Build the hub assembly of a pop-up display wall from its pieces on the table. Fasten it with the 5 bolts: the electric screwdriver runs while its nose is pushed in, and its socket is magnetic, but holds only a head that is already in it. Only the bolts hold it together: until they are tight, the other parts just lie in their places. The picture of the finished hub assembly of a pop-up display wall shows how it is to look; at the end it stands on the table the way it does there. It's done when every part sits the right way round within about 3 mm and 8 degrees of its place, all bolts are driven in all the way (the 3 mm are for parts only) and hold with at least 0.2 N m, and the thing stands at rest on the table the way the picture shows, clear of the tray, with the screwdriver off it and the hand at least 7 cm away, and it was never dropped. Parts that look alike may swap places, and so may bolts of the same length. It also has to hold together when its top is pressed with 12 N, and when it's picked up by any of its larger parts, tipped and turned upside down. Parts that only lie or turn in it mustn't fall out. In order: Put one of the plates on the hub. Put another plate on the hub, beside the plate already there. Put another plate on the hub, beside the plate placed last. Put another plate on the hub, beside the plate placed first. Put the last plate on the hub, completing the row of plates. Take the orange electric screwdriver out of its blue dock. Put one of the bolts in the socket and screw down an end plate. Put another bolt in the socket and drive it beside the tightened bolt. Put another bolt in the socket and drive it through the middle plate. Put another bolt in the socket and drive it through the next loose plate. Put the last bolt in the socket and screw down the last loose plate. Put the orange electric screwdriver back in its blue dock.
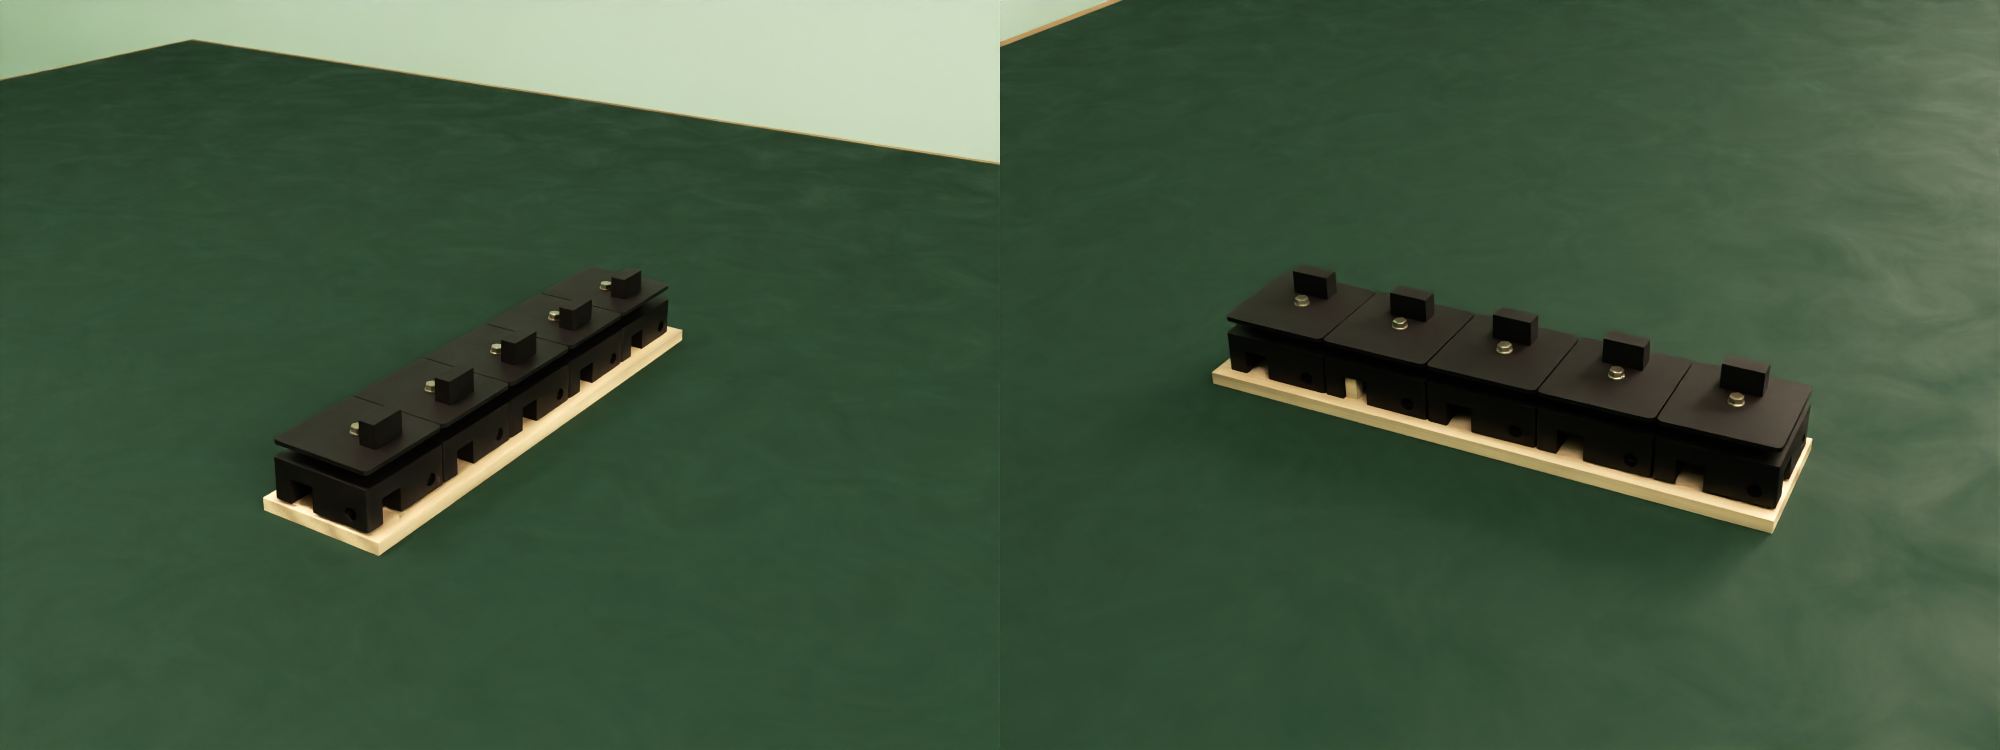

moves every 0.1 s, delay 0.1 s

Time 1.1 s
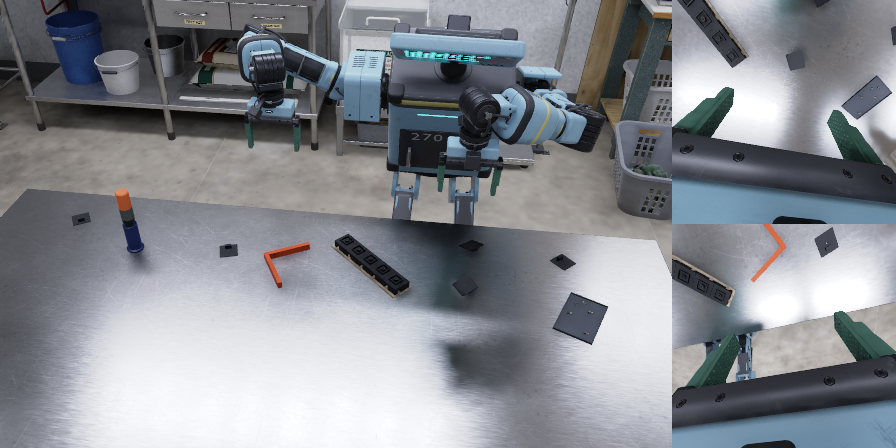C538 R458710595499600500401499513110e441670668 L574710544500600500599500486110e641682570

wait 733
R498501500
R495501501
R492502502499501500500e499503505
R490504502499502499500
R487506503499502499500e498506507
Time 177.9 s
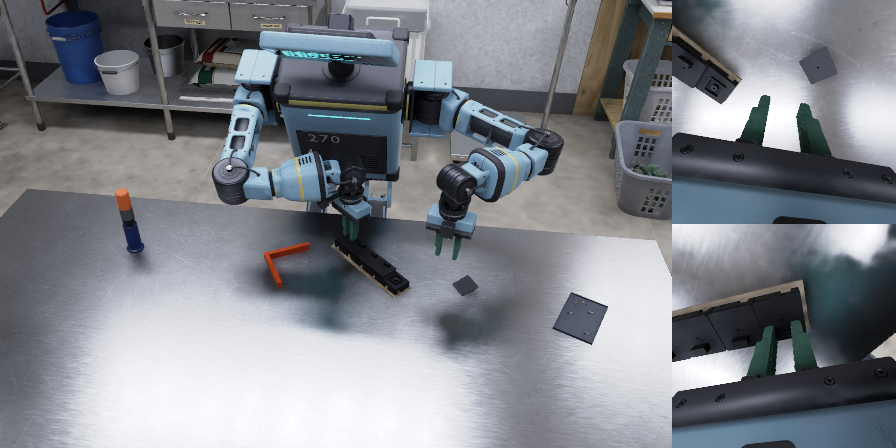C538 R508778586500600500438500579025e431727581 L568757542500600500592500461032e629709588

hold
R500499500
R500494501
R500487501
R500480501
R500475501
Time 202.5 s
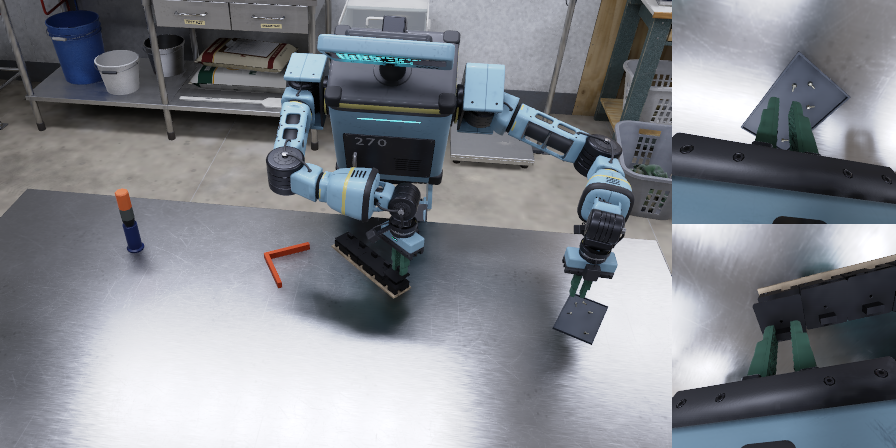C538 R540773546501600499439501579017e467714574 L649776525497600501599503484013e671720599

L501513500
L500506500499500500500
hold
hold
hold
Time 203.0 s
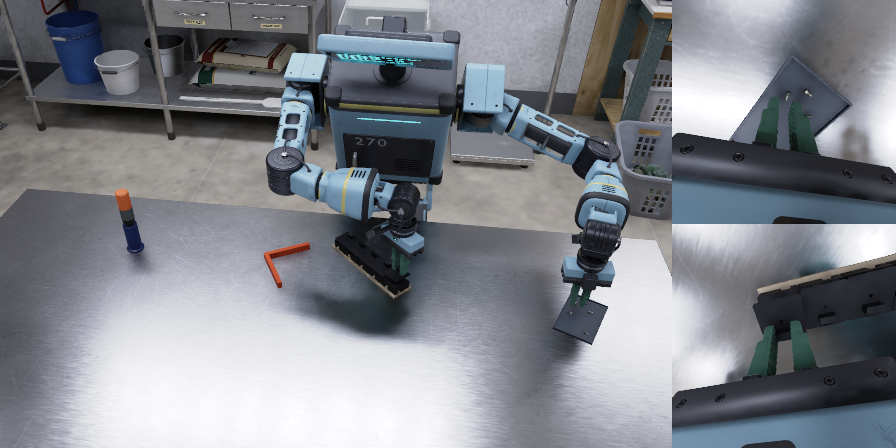C538 R540773546501600499439501579017e466714574 L651782525499600500599501483013e671721599

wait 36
R500502499500499500500
R500503499
R501503499
R502503499
R501504500
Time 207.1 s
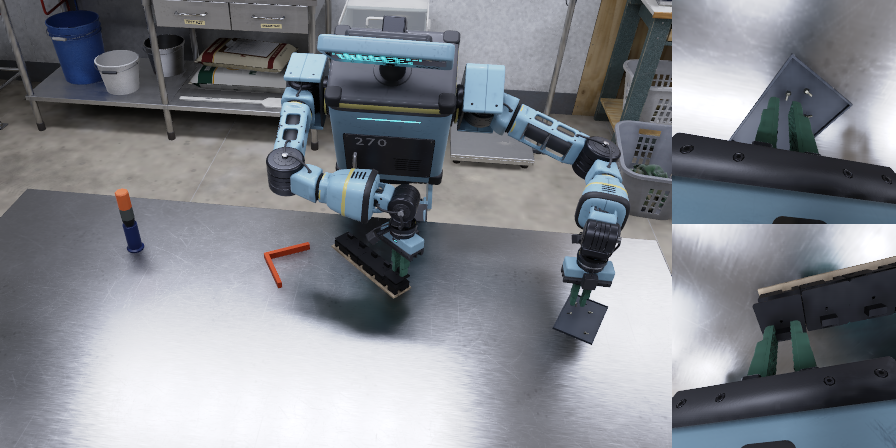C538 R540774545501600499438501578017e467715574 L650782525499600500599501484013e671721599

R500504500
R500505500
R500506500
R500504500
R500502500
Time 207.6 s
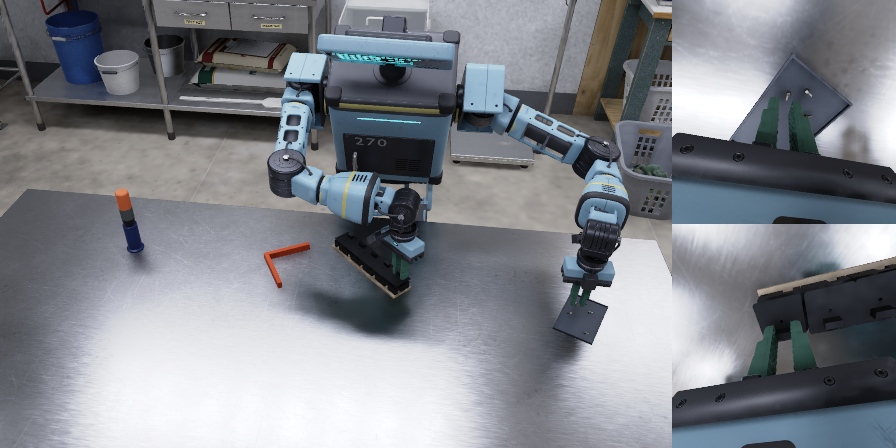C538 R540777545501600499438501578017e467716574 L650782525499600500599501484013e671721599

R500501500
R500502500
R500502500
R500500500
hold
hold
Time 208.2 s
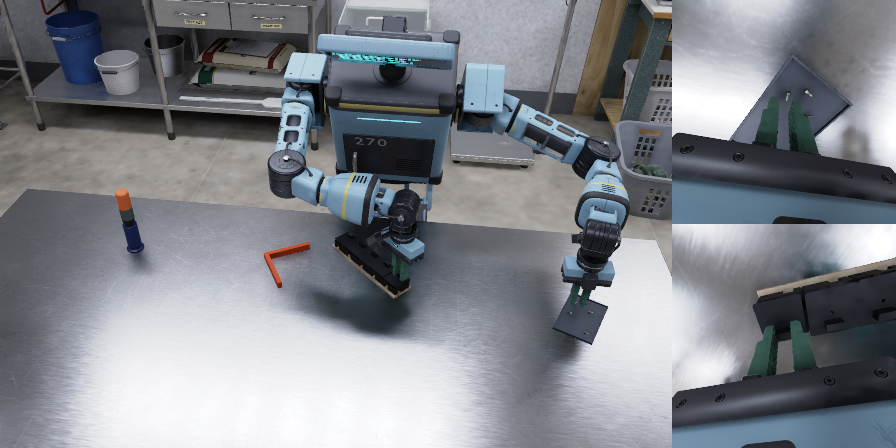C538 R540777545501600499438501578017e467717574 L650782525499600500599501484013e671721599

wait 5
R500500501
hold
R499501501
hold
hold
hold
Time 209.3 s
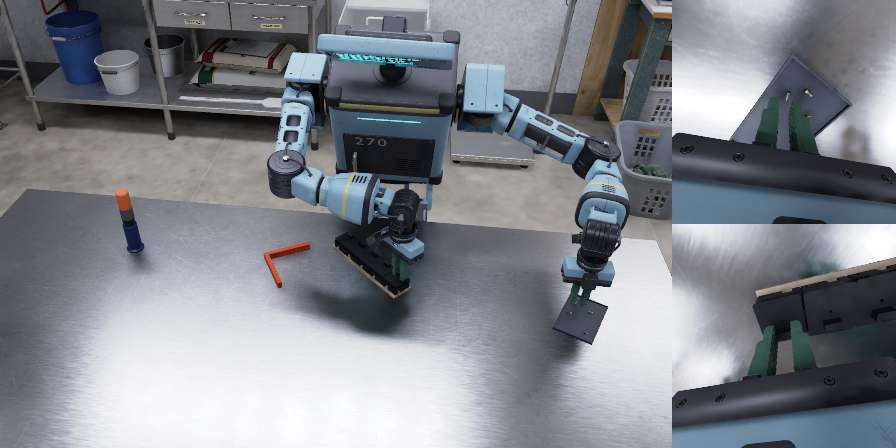C538 R540777546501600499438502578017e467717574 L650782525499600500599501484013e671721599

hold
hold
hold
hold
hold
hold
hold
hold
hold
hold
hold
hold
hold
hold
hold
hold
hold
hold
hold
hold
hold
hold
hold
hold
hold
hold
hold
hold
hold
R499500500
R498500500
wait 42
R500500500500500500515
hold
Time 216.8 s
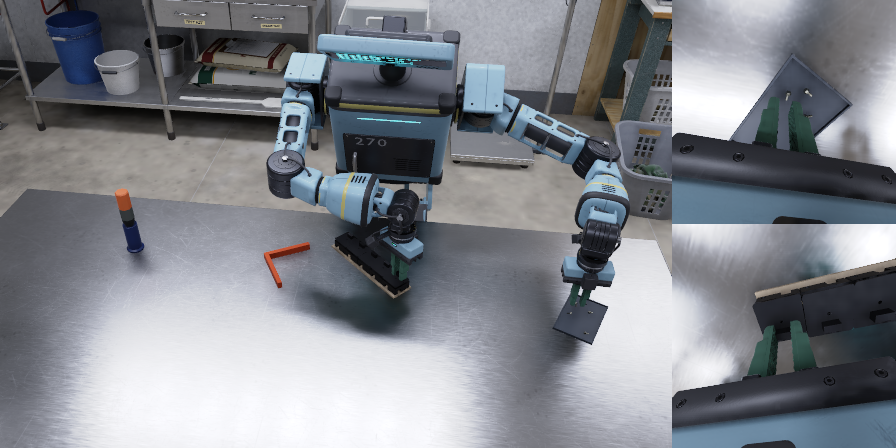C538 R540777546501600499438501578017e466717574 L650782525499600500599501484013e671721599

hold
hold
R500498500
R500493500
R497486501
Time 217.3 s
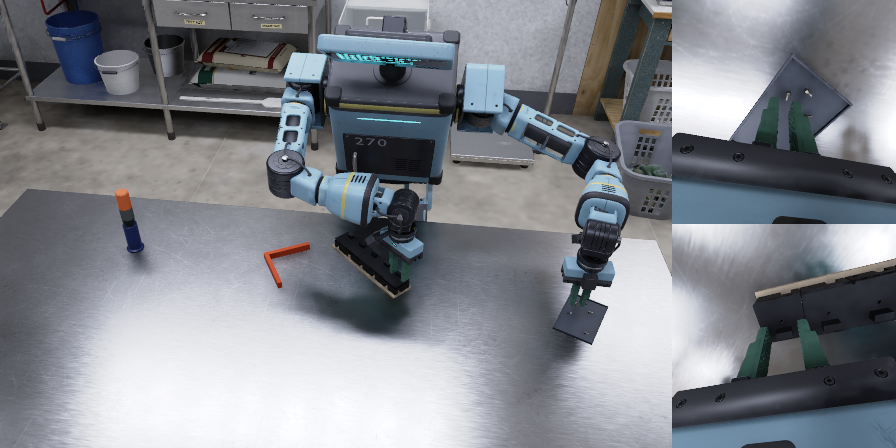C538 R540777546501600499438501578032e466717574 L650782525499600500599501484013e671721599

R489478503500501500500
R478474505500503500530
R464477507500506500500
R454482508500507500500e456489510
R449486509501507500500
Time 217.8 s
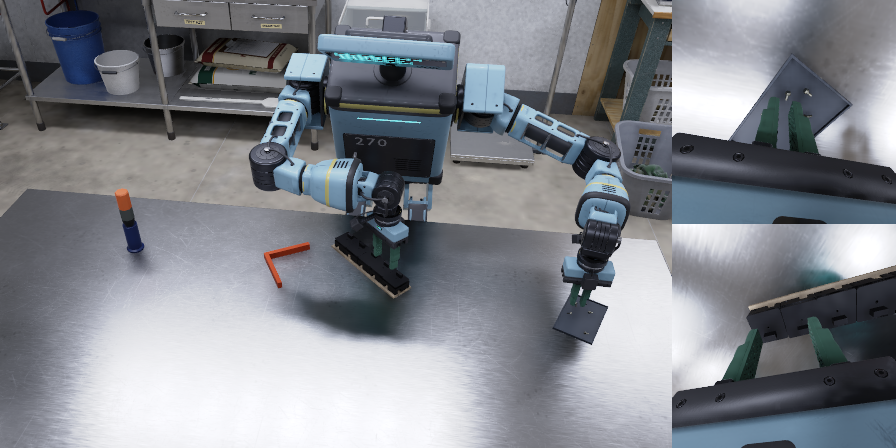C538 R528765548501600498443502582061e456712575 L651782525499600500599501484013e671721599

R449488511501507500500
R449492512501507501500
R449492511501507501500e456494523
R450491511501507500500
R450489511500508500500
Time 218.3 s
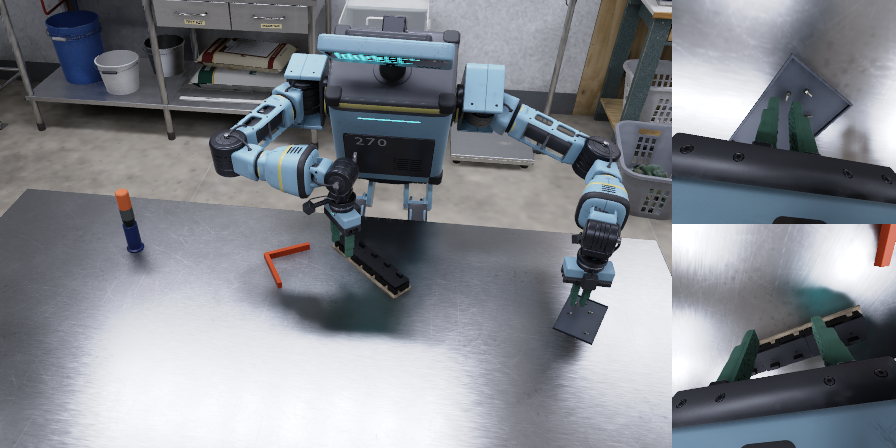C538 R500760554501600499454501589062e431708585 L650782525499600500599501483013e671721599

R450487512500508500500
R450487513501507501500e465490533
R451487511501507501500
R451488509501507500500
R451489509501507500500
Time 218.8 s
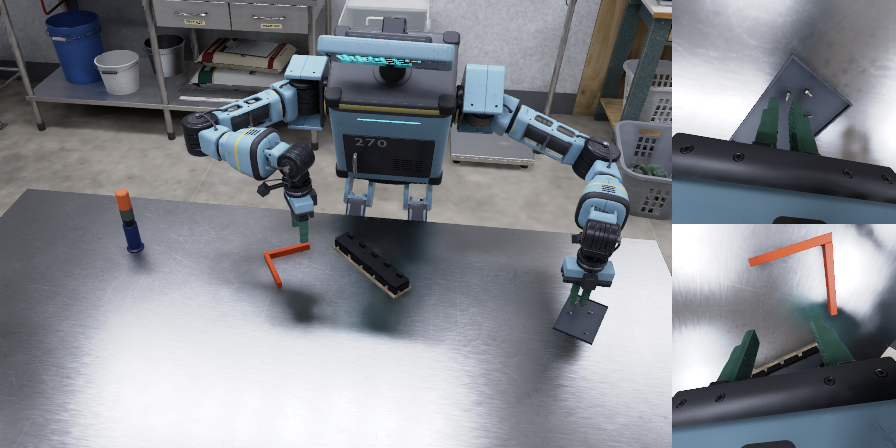C538 R470752561501600499469501595062e407704607 L650782525499600500599501484013e671722599

R451491510501507501500
R450492510500507501500e479494539
R449491510500507500500
R449488510500508500500
R449487511501508501500
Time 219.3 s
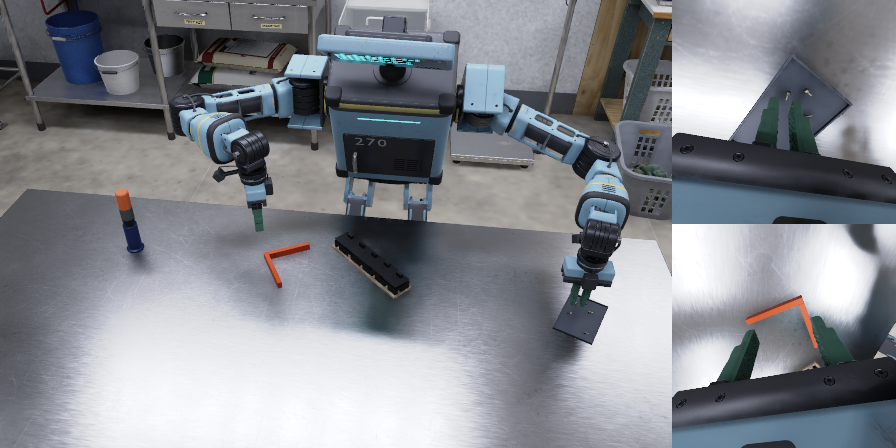C538 R445747566501600500480501598062e398702624 L650782525499600500599501484013e671721599

R450488512501507501500
R451490512500507500500
R451490514500507500500
R450490514500507501500
R449489512500508501500
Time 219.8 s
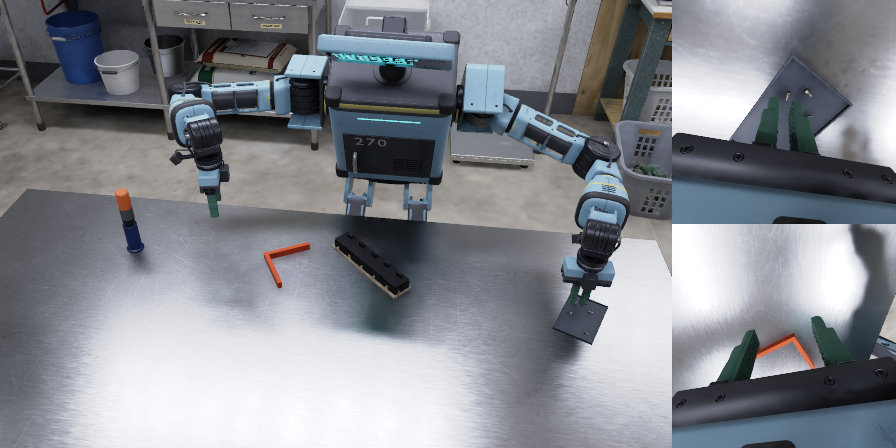C538 R418741572501600500494500600062e392701643 L650782525499600500599501484013e671721599

R449489511500508500500
R450489510501507500500
R450489510501507501500
R451490510500507501500
R451492511500507501500
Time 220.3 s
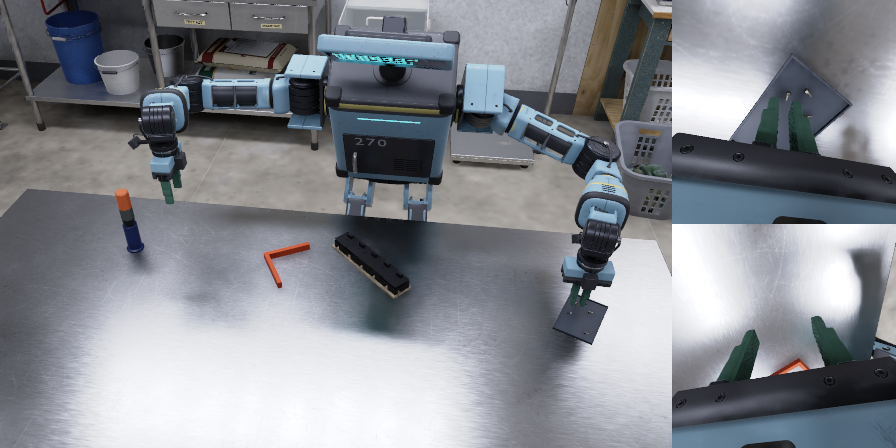C538 R390735578501600501508499600062e391700652 L650782525499600500599501484013e671721599

R450491511500507501500
R451491510500507501500
R454492509500507501500e500495494
R460496507500506501500
R468501505500505501500
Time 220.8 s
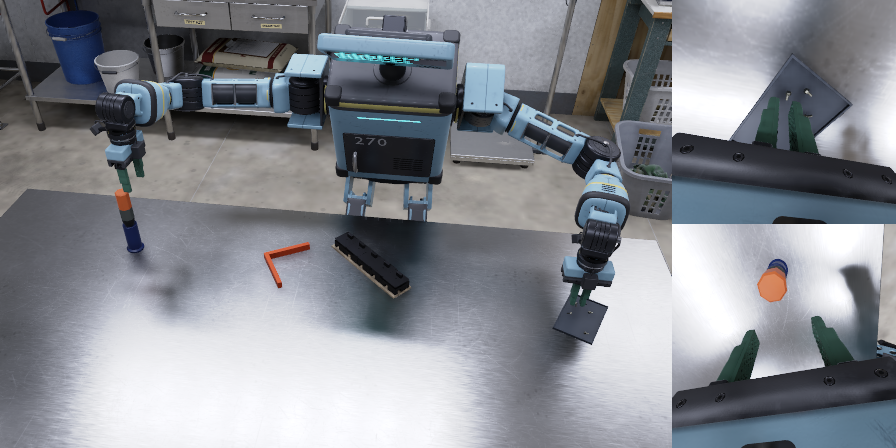C538 R362730584500600500522499597062e392699651 L650782525499600500599501484013e671720599

R477505504
R489506501500501501500
R498507499
hold
hold
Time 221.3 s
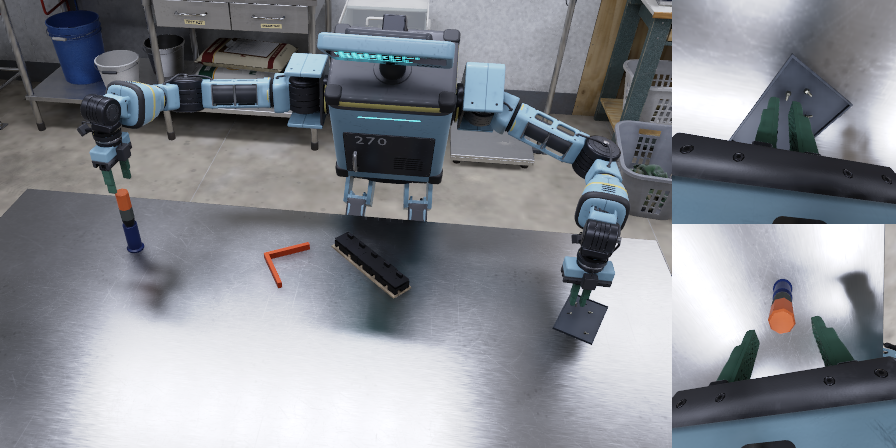C538 R356733585500600501525499597062e392699650 L650782525499600500599501484013e671721599

R500500500
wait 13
R500502500
R500507499
R499513499
R499521499500499499500
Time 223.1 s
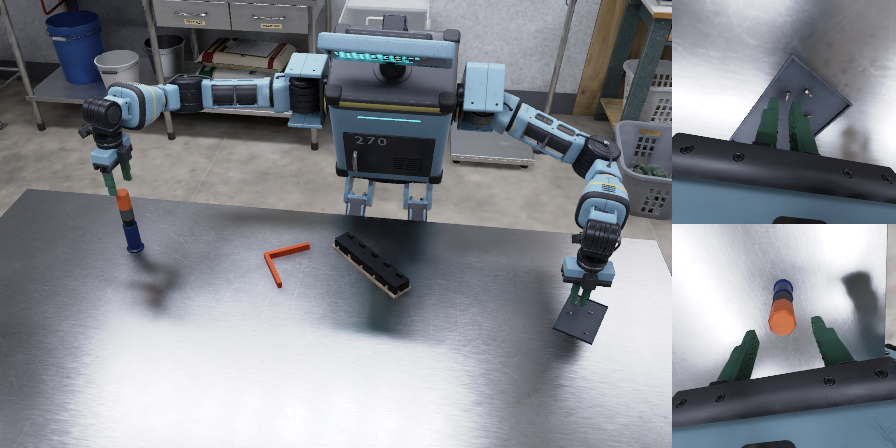C538 R356736585500600501525499597062e392700650 L650782525499600500599501484013e671721599

R499528500
R499531500
R499530500
R500525499
R500520499
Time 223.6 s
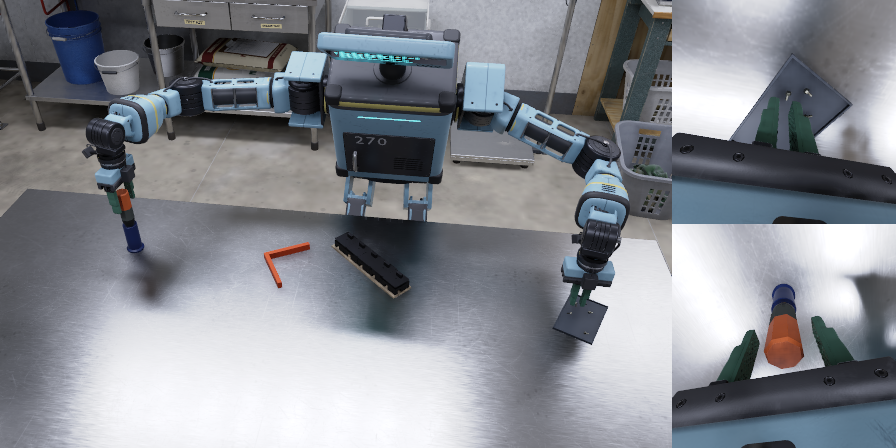C538 R355750585500600501524499597062e391702652 L650782525499600500599501484013e671721599

R499514499
R499508500
R500504500
hold
hold
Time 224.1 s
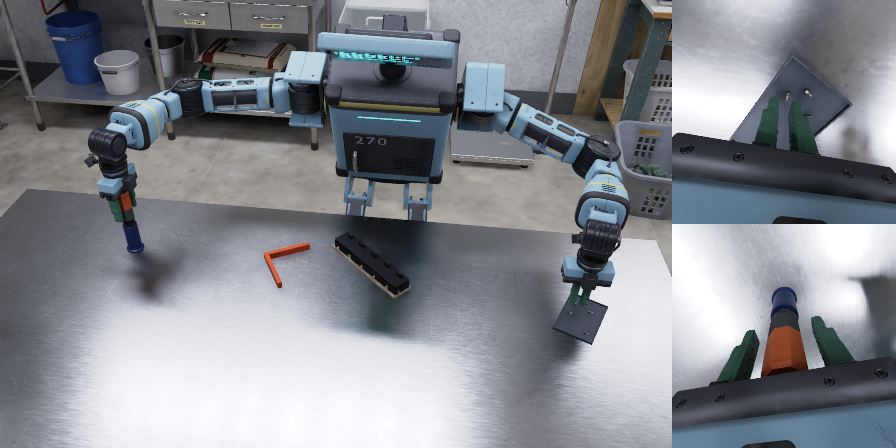C538 R355756585500600501524499597062e391703652 L650782525499600500599501484013e671721599

R500499500500500500460
R500499500500500500460
R500500500500500500460
R500500500500500500462
hold
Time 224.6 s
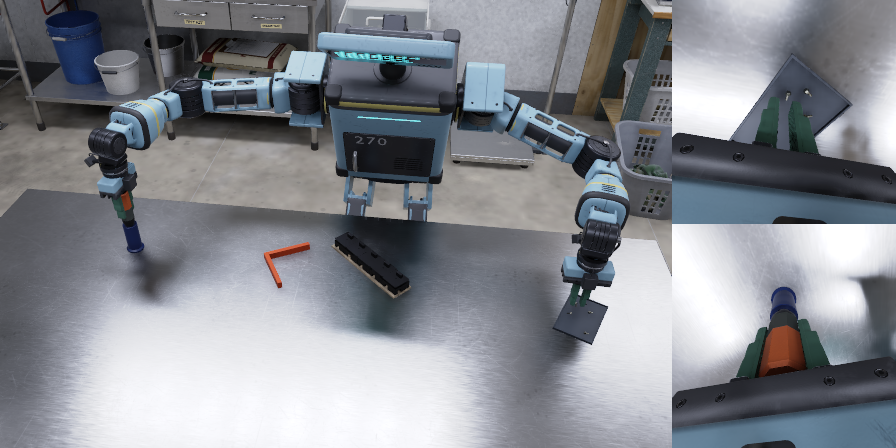C538 R355756585500600501524499597033e391703652 L650782525499600500599501484013e671721599

hold
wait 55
L500501500
L501503499500501500500
L501504499
L500504499
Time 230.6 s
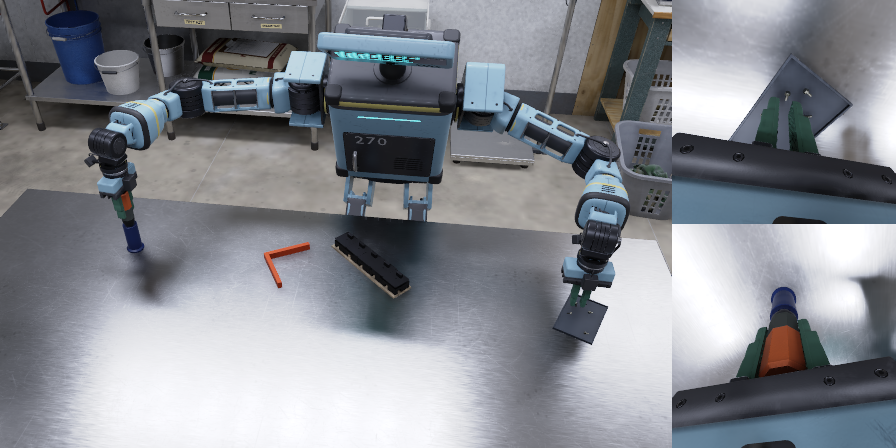C538 R355756585500600501524499597033e391703652 L651783525499600500598501483013e671721599

L500505500
L501505500
L501504500
L501503500
L500503499
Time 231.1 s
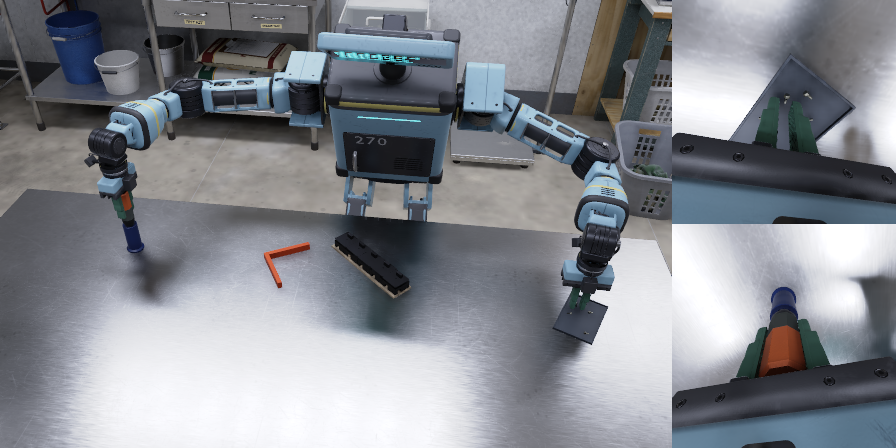C538 R355756585500600501524499597033e391703652 L651785525499600500598501483013e670722599

L500502499
L499502500
hold
L500502500
hold
R500500500500500500500 L500500500
hold
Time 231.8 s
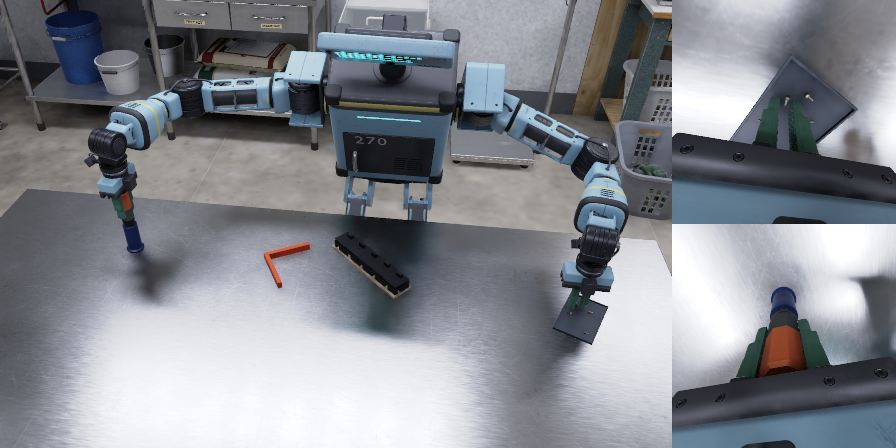C538 R355756585500600501524499597033e391703652 L651786524499600500598501483013e670722599

hold
hold
hold
hold
hold
L500501500
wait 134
L500501500500500500487
hold
hold
hold
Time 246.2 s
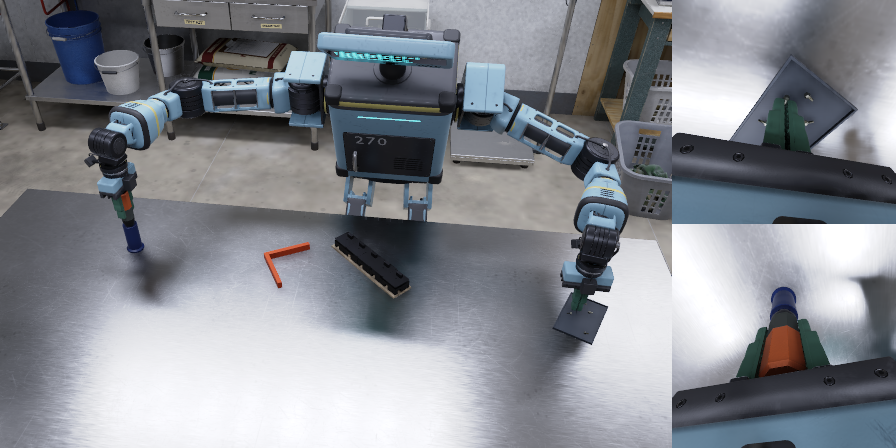C538 R355756585500600501524499597033e391703652 L651786525500600500598500483002e670722599

R500497500 L500499500
R500491500 L500494500
R500480500 L499484500501500501500
R500467500 L495472500502500503500
R501457500 L484467502505500510500
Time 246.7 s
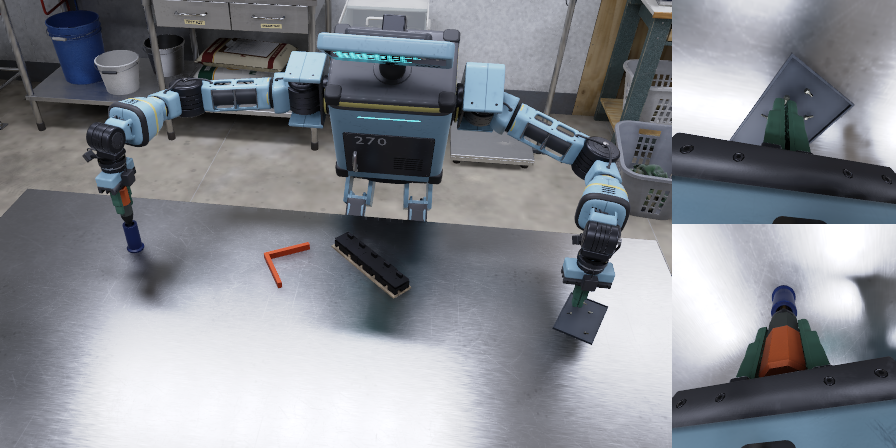C538 R355748585500600501524499597033e391702651 L650779524497600501598503483002e671720598

R502451500 L467469506511499521500
R511453498500498500500 L454476509516498528500
R528463493500494500500 L448485510518499532500
R543474489500491500500 L446491510519498533500
R550484488500489500500 L443493509519497532500
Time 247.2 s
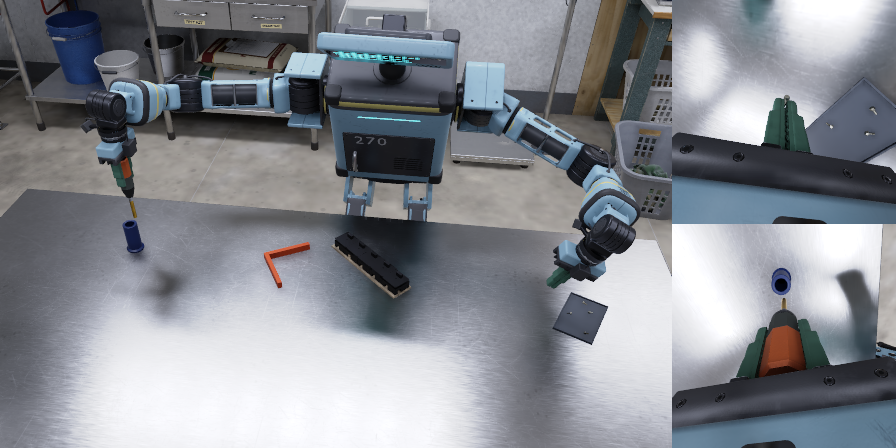C538 R363728583500600501518499598033e392699649 L629768528455586524587548491002e666723593

R551492488500488500500 L441493507520495529500e479521486
R551497488501488499500 L441493506522493524500
R552499488500488499500 L443494506524491518500
R554499487500488499500 L445495507526491512500
R555499486500489499500e502498485 L448496506528490505500
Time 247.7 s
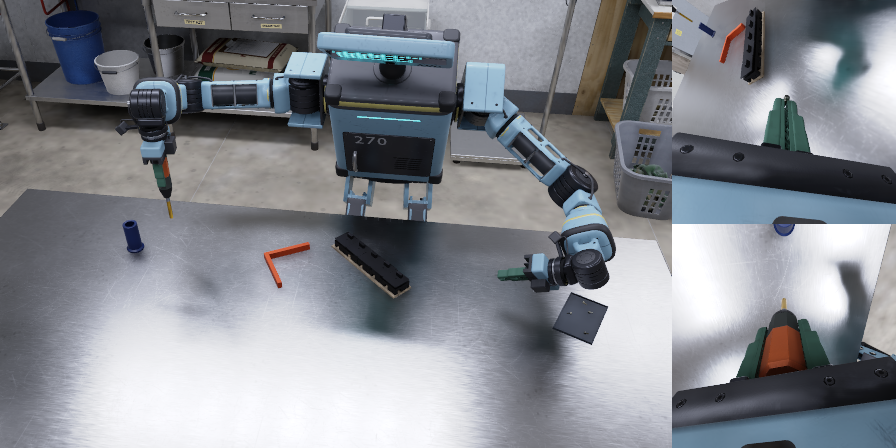C538 R394724576500600501494499600033e392699646 L594764533419540543555577533002e653737585

R554500485500489500500 L449498502530490499500e483513492
R553501485500488500500e504499477 L449500500531489493500
R553501487501488499500 L448500502532490488500e484509491
R553498488500488499500e506496474 L448496503530490486500
R552502489500488500500 L449503507530491487500
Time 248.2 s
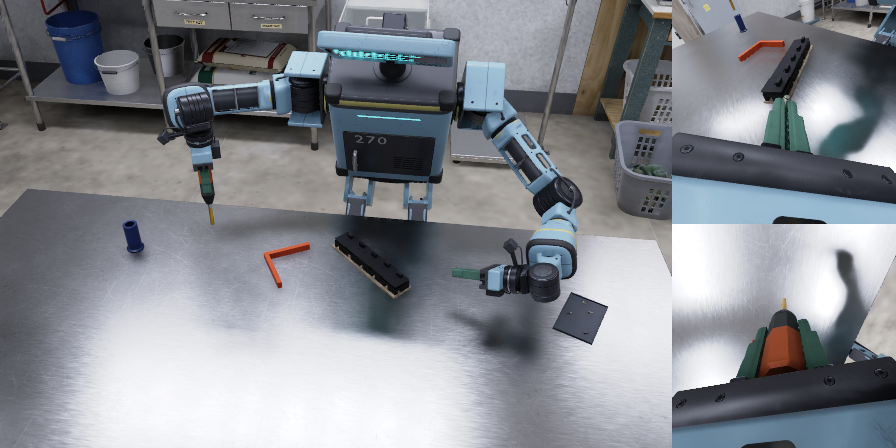C538 R420725569500600502475498597033e394699636 L568764534415526545552541575002e645741581

R551497488499488500500e509490473 L453500507525492489500
R552501489500488499500e511487472 L458503511519494491500
R552499488500489499500e514486469 L465501512512496494500
R552498488500489500500e517485467 L473501514507498496500e496507499
R551497488500488500500 L481499512
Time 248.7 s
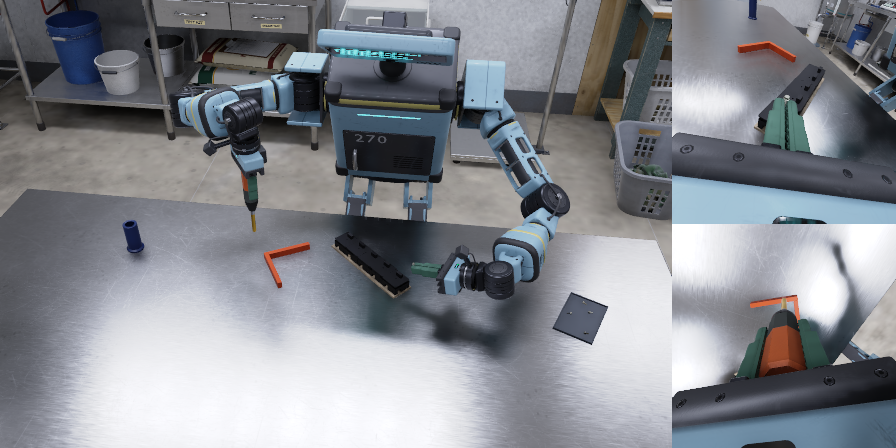C538 R451725562499600501452499588033e402693617 L544764540414524545547501588002e636745577

R551499489500488500500e522491466 L488499508
R552500489500489499500 L493498504e499501500
R552503489500489499500e528495465
R552503488500489500500 L500502501501500500500
R552498486499488500500
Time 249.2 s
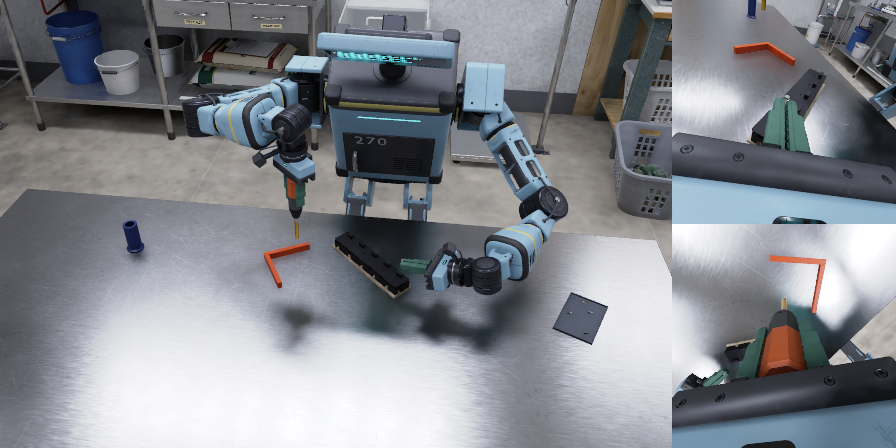C538 R476725557499600501436498577033e413690601 L540764543414524545546500589002e636746578

R553500486500488500500
R553499486500489500500
R553499487499489499500e543494474
R553499487499488499500
R552499487500488500500
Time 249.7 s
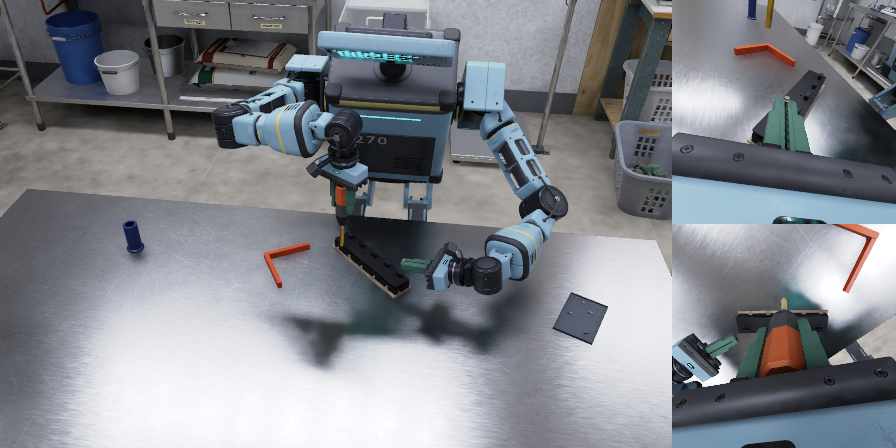C538 R508725548499600500419499559033e440687581 L540763543414524545546500589002e635745578

R551500489500489500500
R549498491499489500500
R545497491499490500500e543494491 L500499500
R538498492500491500500 Le503503499
R529499494500493499500e528497497
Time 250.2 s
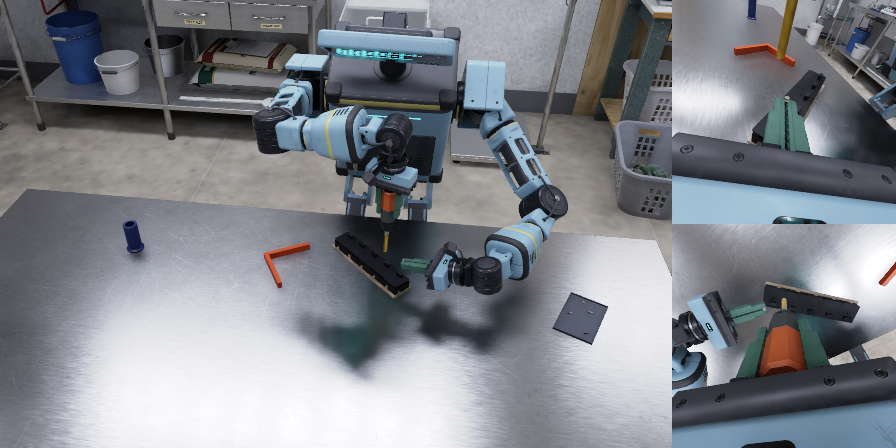C538 R533725543498600501409498542033e465686574 L540764543414524545546500589002e635745577

R521500496500495499500
R515498496499497500500
R510502498500498500500
R505500499
hold
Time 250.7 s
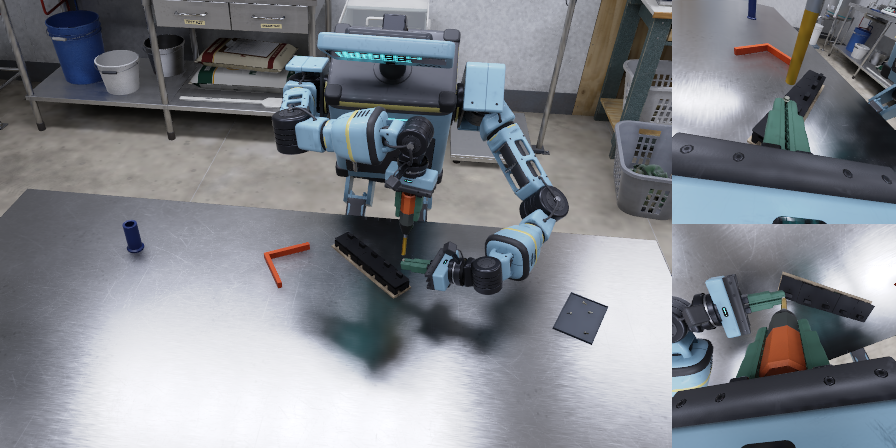C538 R541726542499600501407498537033e473686574 L540764543414524545546500589002e636746577

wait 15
R500499500
hold
hold
hold
hold
hold
hold
hold
hold
R500500500
R499502500
R499504500
R500505500
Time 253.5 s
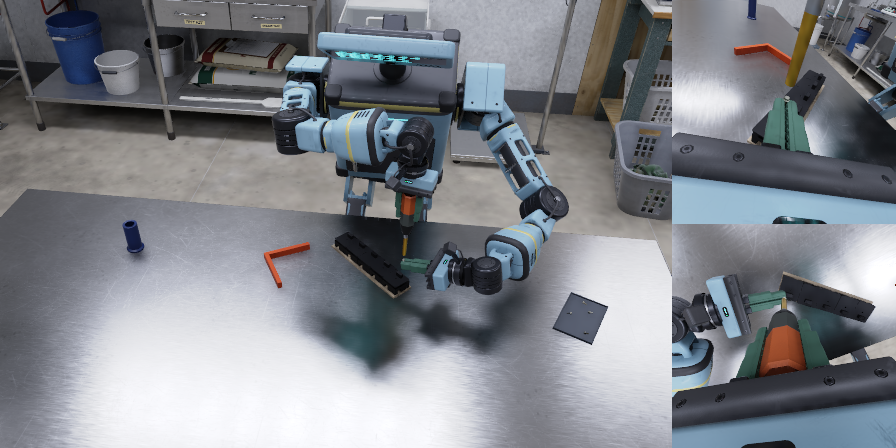C538 R541726542499600501407499537033e473686574 L540764543414524545546500589002e636746577

R501505501
R500505501
R500504500 L500499500
hold
hold
